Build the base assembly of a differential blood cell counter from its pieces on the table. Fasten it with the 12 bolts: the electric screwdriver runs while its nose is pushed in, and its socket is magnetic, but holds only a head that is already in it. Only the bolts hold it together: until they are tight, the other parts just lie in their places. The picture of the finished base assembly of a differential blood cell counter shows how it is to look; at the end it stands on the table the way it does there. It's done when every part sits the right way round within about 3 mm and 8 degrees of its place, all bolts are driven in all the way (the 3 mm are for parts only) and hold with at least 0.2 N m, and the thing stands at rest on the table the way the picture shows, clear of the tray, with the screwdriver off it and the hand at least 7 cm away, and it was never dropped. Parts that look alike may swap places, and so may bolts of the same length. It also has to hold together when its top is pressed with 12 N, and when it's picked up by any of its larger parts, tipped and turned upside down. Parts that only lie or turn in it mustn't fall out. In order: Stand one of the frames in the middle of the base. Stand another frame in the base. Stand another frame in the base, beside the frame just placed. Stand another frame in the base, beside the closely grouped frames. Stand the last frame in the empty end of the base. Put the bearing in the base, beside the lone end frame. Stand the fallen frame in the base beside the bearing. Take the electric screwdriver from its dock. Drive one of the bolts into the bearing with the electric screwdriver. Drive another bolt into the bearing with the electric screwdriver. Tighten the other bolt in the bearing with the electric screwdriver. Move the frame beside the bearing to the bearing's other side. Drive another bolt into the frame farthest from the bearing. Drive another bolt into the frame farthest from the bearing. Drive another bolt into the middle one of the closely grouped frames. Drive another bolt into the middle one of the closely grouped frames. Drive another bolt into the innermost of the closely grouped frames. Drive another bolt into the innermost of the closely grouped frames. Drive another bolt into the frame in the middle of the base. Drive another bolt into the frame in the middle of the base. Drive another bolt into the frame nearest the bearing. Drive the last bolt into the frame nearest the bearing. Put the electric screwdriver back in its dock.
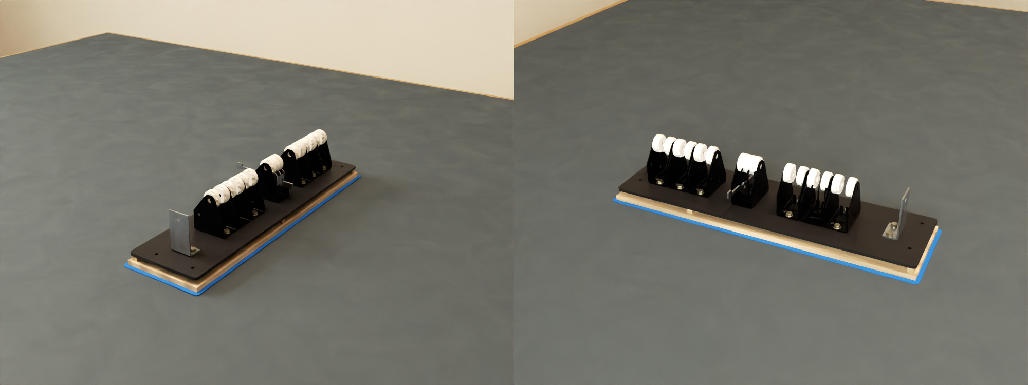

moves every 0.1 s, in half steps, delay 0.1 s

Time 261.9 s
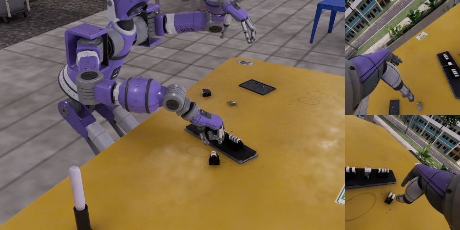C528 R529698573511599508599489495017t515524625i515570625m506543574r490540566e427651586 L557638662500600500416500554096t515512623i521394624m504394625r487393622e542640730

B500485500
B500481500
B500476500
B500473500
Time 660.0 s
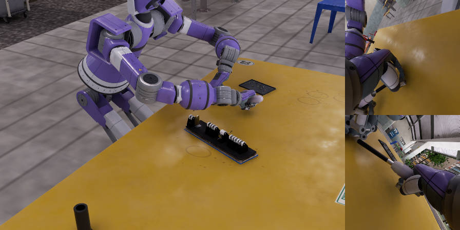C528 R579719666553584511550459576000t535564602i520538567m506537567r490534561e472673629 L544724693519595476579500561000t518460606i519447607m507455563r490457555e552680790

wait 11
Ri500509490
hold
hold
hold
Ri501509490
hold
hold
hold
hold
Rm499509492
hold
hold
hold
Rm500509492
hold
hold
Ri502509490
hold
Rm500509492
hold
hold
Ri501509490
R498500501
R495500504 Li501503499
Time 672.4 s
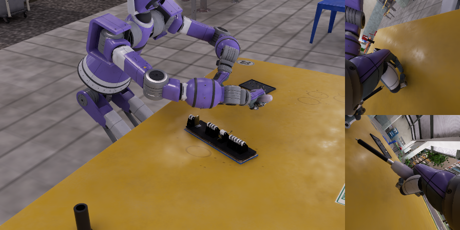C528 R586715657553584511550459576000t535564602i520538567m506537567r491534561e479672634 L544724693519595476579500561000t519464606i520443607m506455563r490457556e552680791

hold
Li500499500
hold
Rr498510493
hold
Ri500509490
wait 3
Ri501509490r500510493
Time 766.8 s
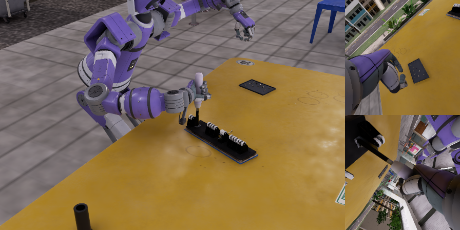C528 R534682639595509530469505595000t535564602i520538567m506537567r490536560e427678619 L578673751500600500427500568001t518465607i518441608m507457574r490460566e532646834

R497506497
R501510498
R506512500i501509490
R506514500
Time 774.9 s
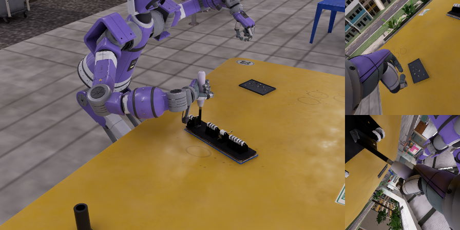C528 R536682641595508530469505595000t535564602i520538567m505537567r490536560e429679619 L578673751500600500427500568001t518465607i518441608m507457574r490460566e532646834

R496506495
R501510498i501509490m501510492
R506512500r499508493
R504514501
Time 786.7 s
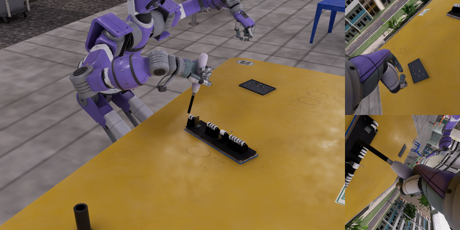C528 R532657603588524459535525590000t535564602i520538567m506537567r490536560e414656615 L578673751500600500427500568001t518465607i518441608m507457574r490460566e532646834

R489476422499566480500
R490478434500558477500
R493480446501548475500r499508494
R497482453502540477500
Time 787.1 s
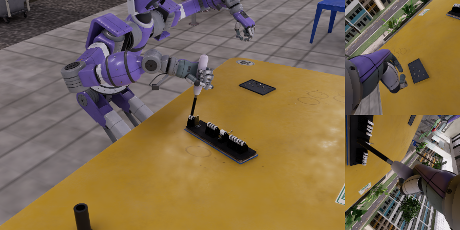C528 R529652588567512427572516568000t535564602i520538567m505537567r490536560e409654616 L578673751500600500427500568001t518465607i518441608m507457574r490460566e532646834

R499486459502534479500i502509490
R498490469502526485500
R498496484502514491500
hold
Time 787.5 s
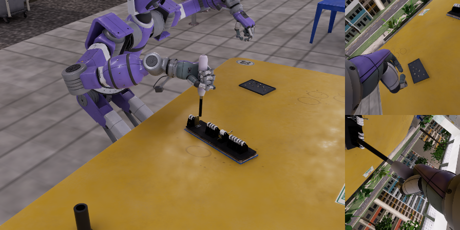C528 R528649581554506416584507554000t535564602i520538567m505537566r490536560e410657616 L578673751500600500427500568001t518465607i518441608m507457574r490460566e532646834

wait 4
Ri501509490
hold
hold
Rm500510493
hold
hold
hold
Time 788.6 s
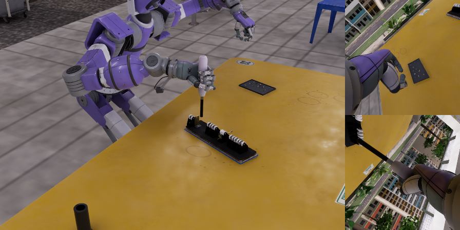C528 R528649581553505416584506554000t535564602i520538567m505537567r490536560e411658616 L578673751500600500427500568001t518465607i518441608m507457574r490460566e532646834

hold
Ri500509490
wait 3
Rr500508494 Lt500501500i500499501
Lt500506507i498492509
Ri501509490m500509492 Lt500519516i497476517
Lt499534517i496462514
Lt498538509i499465505
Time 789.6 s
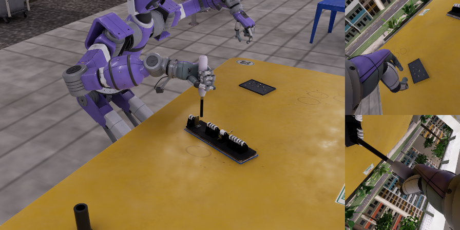C528 R528649581553505416584506554000t535564602i520538567m505537566r491536560e411658616 L578673751500600500427500568032t518484622i515416625m507457574r490460566e532646834

Lt499526502i501481500
Lt498513498i501491498
Lt499505499
Ri502509491
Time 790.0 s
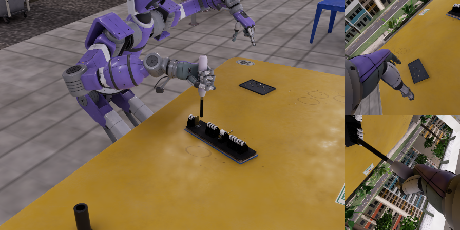C528 R528649581553505416584506554000t535564602i520538567m506537566r491536560e411658616 L578673751500600500427500568068t515510623i515397625m507457574r490460566e532646834

Li500497499
Lt500501500
hold
Rr499507494
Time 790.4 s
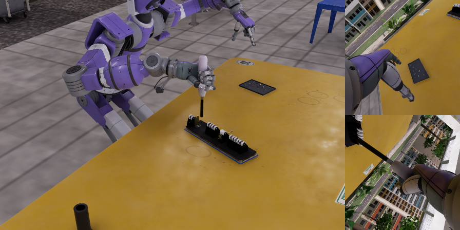C528 R528649581553505416584506554000t535564602i520538567m506537566r491536560e411658616 L578673751500600500427500568071t515513623i515396624m507457574r490460566e532646834

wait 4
Ri500509490
Lt500497501i500501500
L493502490500504500500t500493501i500505501
L485506475500510500500t500493501i500506501
L474510451498520501500t500490501i500507500
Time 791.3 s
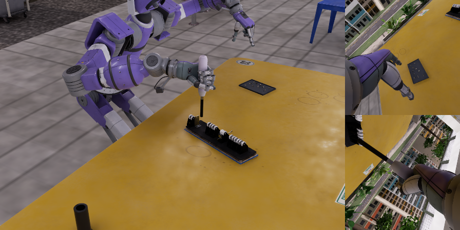C528 R528649581553505416584506554000t535564602i520538567m506537566r490536560e411658616 L577673749500600500429500570060t515506624i515404627m507457574r490460566e533647833

L464514431499528502500t500488500i500506499
L454518417499534502500t500488500e547524454
Re502504499 L453520411499536502500t500490500i500507499
L452518410498536501500t500489500i500510500e552526440
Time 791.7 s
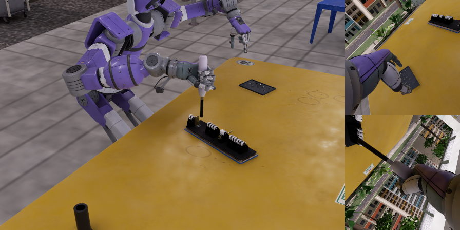C528 R528649581553505416584506554000t535564602i520538567m506537566r490536560e411657616 L567677731498600499449500586041t515491625i515413626m507457574r490460566e542653824

R501502502502500501500i501508490m500510493 L451518412498536501500t500489500i500511500
L450514410498538499500t500490500i500511500
L450520408498538499500t500491500i500512500
L449522406499538498500t500501500i500503500
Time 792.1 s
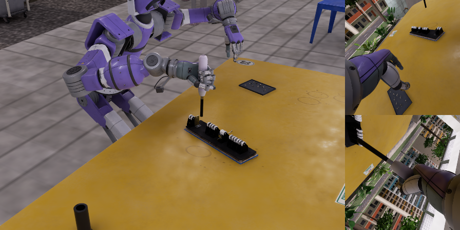C528 R528649581553506416584506554000t535564602i520538567m506537567r490536560e411658616 L557681712499600499474501597022t515479625i515428626m507457574r490460566e552658808

L448520409499538496500t501490498i501511498m500500499r500500499
L451518412498538494500t502478494i503522493m500500497r500500497
L450516410498540494500t503469490i504530489
Ri502509490 L450518408498540494500t499505502i498493502m499500500r500500499
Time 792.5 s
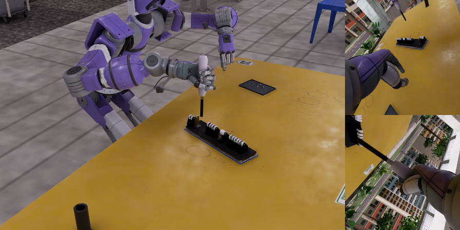C528 R528649581553506416584506554000t535564602i520538567m506537567r490536560e411658616 L547684695502600499498501600000t517460620i518448620m507457571r490460563e559664788

Rr499508494 L448518411498538494500m500500502r500500503e509510404
L448518411498538492500t498515504m500500502
R500498500 L448518409499540490500m500500502
L451520412499540490500
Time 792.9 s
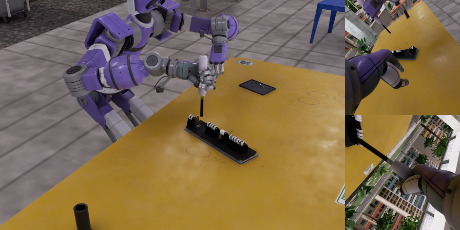C528 R528649581553506416584506554000t535564602i521538567m506537567r490536560e411658616 L535689674507600497530500595016t515475624i515431625m506457574r490460566e560666768

Ri501509490 L451520412497540488500
Rm499509492 L451518414497538488500
L448520411497540488500
L448520411498540486500
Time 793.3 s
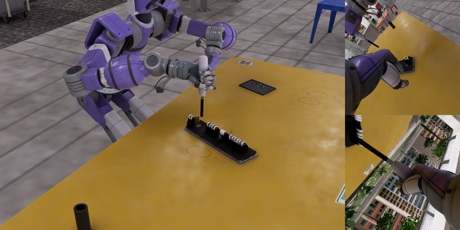C528 R528649581553506416584506554000t535564602i520538567m505537566r490536560e411658616 L527692658513599494552498585017t515476624i515431625m506457574r490460566e555667747

L448520411496540485500e462488407
Ri501509490 L449516413496540485500
L452516418496538487500
L465520441497528488500
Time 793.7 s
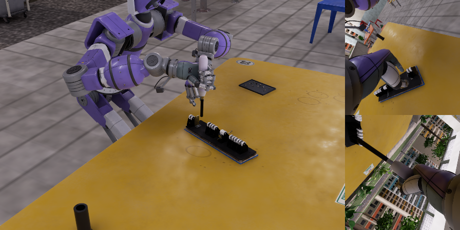C528 R528649581553506416584506554000t535564602i520538567m505537566r490536560e411658616 L515696638521597487576492565017t515476624i515431625m506457574r490460566e546665728

L477524469496516493500
L490518493497506497500
Ri500509490
Rm500510493 L500502500
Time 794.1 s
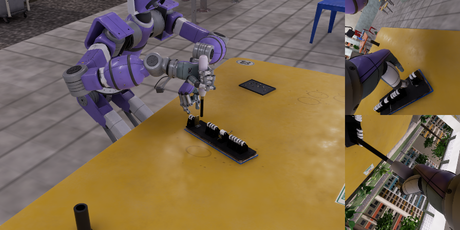C528 R528649581553506416584506554000t535564602i520538567m505537566r490536560e411658616 L513699636523596484579491561017t515476624i515431625m506457574r490460566e543666725

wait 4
Ri501509490
hold
Rm501509492
hold
Ri502509490
hold
hold
hold
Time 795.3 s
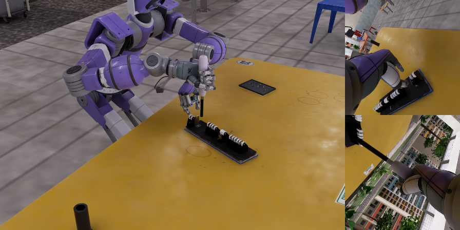C528 R528649581553506416584506554000t535564602i520538567m505537567r490536560e411658616 L513699636523596484578491561017t515476624i515431625m506457574r490460566e543666725

Rm499510493
hold
hold
hold
Ri501509491
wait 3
Ri500509490
Rm500509492
hold
hold
Rr500508494
hold
hold
Ri501509490
hold
hold
L495506505500504500500
L490514515500506500500
Ri502508490 L489524520500508500500
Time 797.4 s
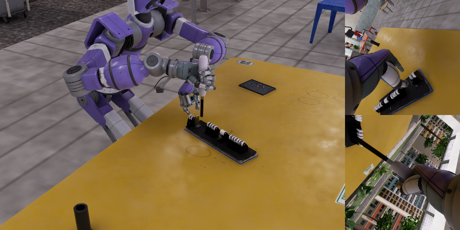C528 R528649581553506416584506554000t535564602i520538567m505537566r491536560e411658616 L513700636523596484580491560017t515476624i515431625m506457574r490460566e543667725

Rr499508494 L490530517501508502500
L494528510
L499522504
L502516499
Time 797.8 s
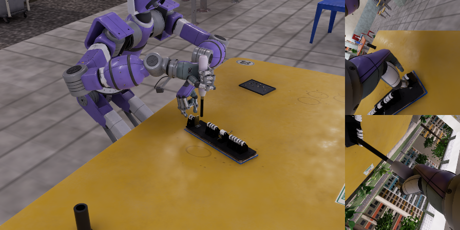C528 R528649581553506416584506554000t535564602i521538567m506537566r490536560e411658616 L511706639521596483582492557017t515476624i515431625m506457574r490460566e544671728

L502516499
Ri501509490 L500510500
L500504500
hold
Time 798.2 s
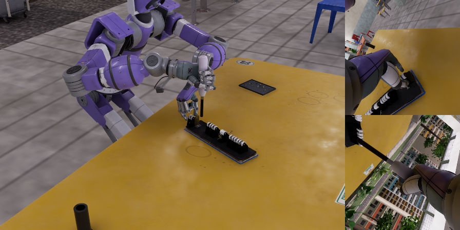C528 R528649581553506416584506554000t535564602i520538567m506537566r490536560e411658616 L511708639521596483582492557017t515476624i515431625m506457574r490460566e543672728

hold
Ri500509490 L500500500
Rm500510493
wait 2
Lt500495500i500505500
hold
Li500505500
Lt500496500i500506500
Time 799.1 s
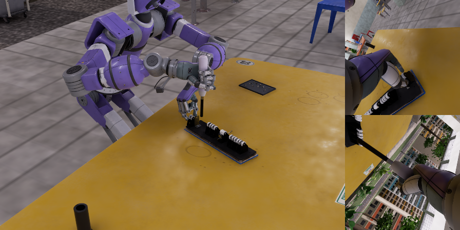C528 R528649581553506416584506554000t535564602i520538567m506537567r490536560e411658616 L511708639521596483582492557011t515472624i515435625m506457574r490460566e543672728

Li501505500
Ri501509491 Lt500497500i501506500
Lt500499500i500503499
Lt501495499i501506498m500500499r500500499
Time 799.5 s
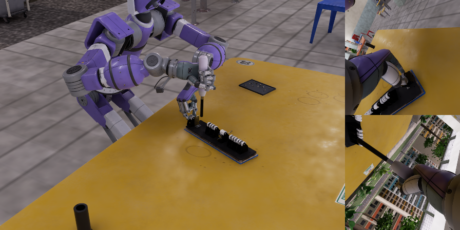C528 R528649581553506416584506554000t535564602i520538567m506537567r490536560e411658616 L511708639521596483582492557007t515470624i516439626m506457574r490460566e543672728

Lt501491498i501509497m500500497r500500497
Lt501491497
Lt501490497m500500497r500500497
Ri502508490m499509492 Lm500500497r500500497
